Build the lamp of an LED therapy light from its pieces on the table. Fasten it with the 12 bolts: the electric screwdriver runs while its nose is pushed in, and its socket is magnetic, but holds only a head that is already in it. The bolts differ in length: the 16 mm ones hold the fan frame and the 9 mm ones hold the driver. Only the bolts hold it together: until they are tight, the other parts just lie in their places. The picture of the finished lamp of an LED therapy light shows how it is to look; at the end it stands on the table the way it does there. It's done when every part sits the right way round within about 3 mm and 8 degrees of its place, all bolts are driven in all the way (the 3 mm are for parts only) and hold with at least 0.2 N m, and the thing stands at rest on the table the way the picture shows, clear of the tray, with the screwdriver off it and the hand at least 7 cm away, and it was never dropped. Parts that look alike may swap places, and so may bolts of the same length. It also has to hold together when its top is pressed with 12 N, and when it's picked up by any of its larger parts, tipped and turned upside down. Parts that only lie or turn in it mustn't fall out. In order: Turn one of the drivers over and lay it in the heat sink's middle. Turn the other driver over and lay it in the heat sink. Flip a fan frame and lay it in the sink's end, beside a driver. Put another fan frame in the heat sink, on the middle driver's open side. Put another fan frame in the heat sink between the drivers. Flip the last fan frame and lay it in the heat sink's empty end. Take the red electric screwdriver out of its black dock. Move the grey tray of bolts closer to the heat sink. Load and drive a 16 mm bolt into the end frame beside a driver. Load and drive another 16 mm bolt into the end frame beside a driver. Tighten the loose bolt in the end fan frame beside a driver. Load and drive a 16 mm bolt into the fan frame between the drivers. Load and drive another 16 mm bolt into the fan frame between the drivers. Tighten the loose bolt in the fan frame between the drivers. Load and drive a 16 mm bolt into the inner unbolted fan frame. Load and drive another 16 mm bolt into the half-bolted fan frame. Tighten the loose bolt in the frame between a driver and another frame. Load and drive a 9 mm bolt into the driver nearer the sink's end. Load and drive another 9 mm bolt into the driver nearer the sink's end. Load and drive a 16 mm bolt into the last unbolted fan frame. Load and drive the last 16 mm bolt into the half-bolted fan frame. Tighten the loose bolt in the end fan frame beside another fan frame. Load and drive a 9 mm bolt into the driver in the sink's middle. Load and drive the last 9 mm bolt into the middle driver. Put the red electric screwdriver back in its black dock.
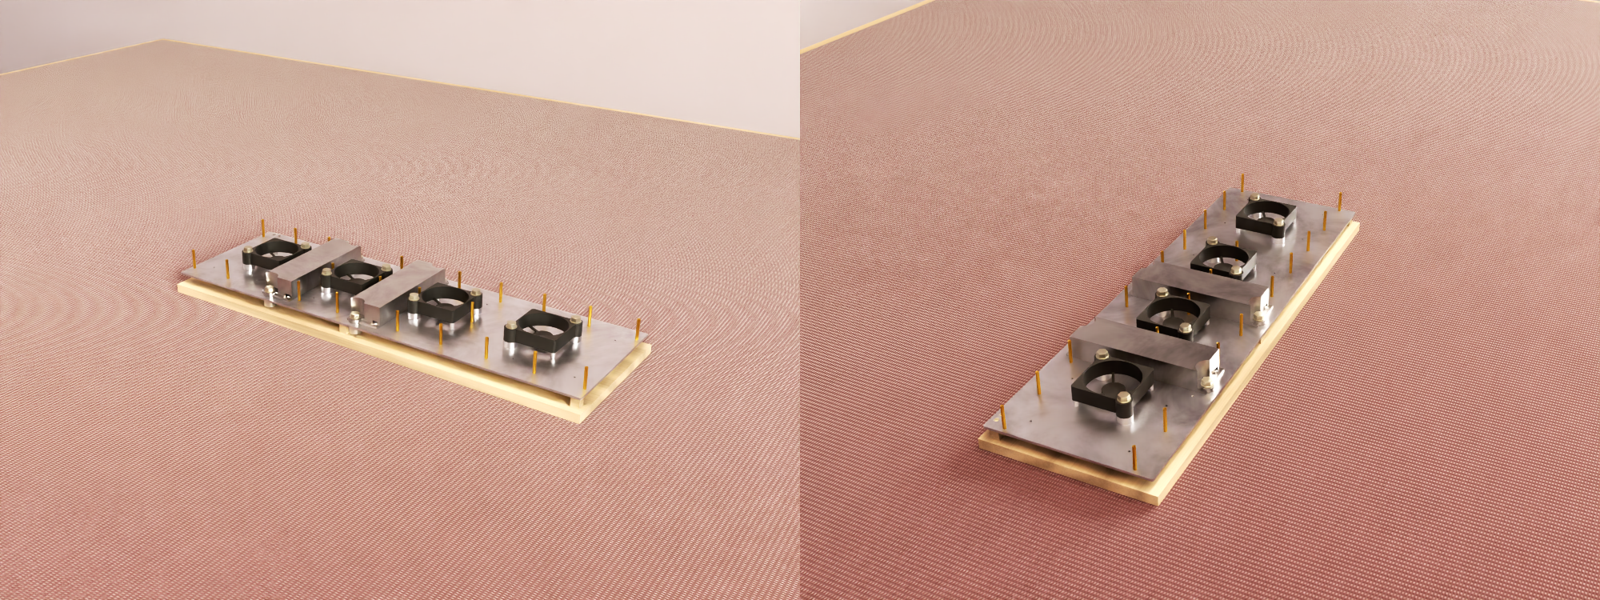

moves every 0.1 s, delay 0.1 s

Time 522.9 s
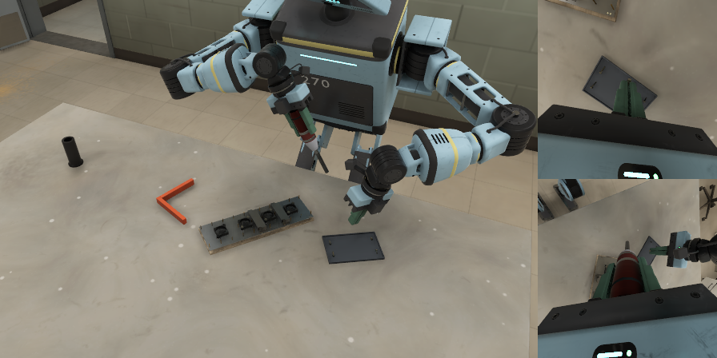C540 R524672503546586479570450449036e434653547 L553715468469594514581519556002e647652477

L492493543520477514500
L492493542521478513500
L492493540522480512500
L490491534518485509500
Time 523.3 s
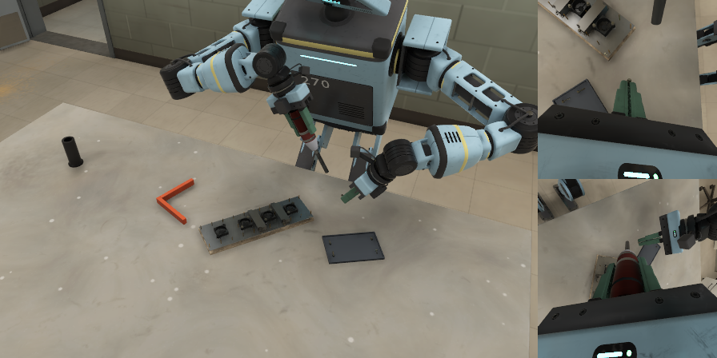C540 R524672503546586479570450449036e434653547 L550712486444579525553511584002e657655484

L486488527512490506500e501501501
L486489518507495503500
L489493509
L494495503
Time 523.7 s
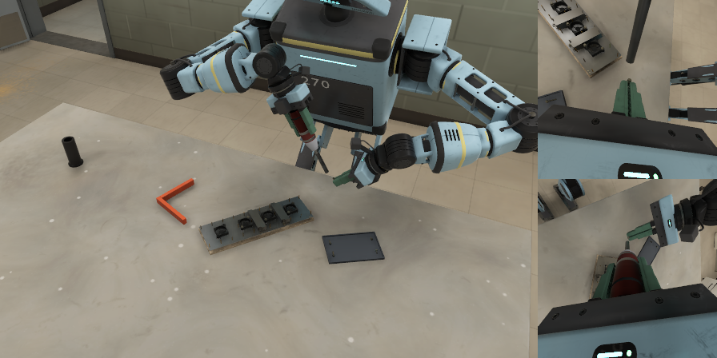C540 R524672503546586479570450449036e434653546 L544708496435570529541500591002e656656483

L497497502
L498498501
L499499501
hold
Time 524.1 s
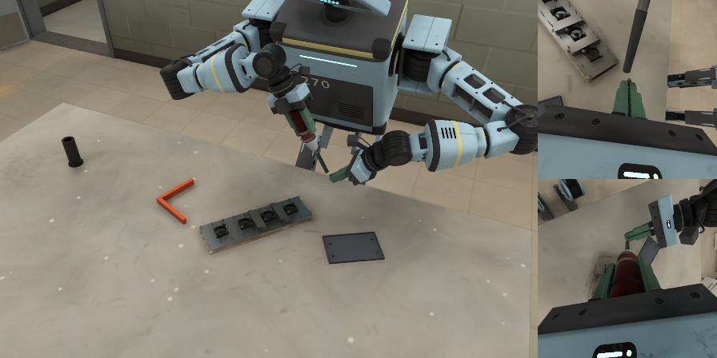C540 R524672503546586479570450449036e435653546 L543706497435570529541500591002e655656483

hold
hold
L500500500
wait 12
L500499499
L499498497
L497497497
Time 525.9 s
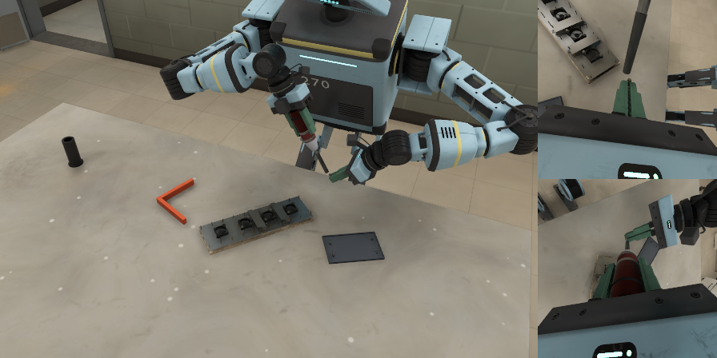C540 R524672503546586479570450449036e434653546 L543706497435570529541500591002e655656483

L496497498
L497496499
L497494500
L497494501
